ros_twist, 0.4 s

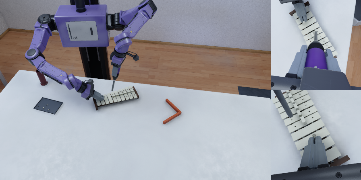R 565 143 49, 0 74 -67, 100 0 0, 2. L 525 242 222, -1 -24 -97, -94 33 -8, 37. Base. Camera 1466 341 1040, -70 1 -72, 2 100 -1

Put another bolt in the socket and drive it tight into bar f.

right_twist: {linear: {x: 0.000, y: -0.040, z: 0.041}, angular: {x: 0.00, y: 0.00, z: 0.00}}
right_gripper: {position: 0.000}
left_twist: {linear: {x: 0.050, y: -0.034, z: 0.000}, angular: {x: -0.40, y: -0.05, z: -0.14}}
left_gripper: {position: 0.027}
cmd_vel: {linear: {x: 0.000, y: 0.000}, angular: {z: 0.000}}
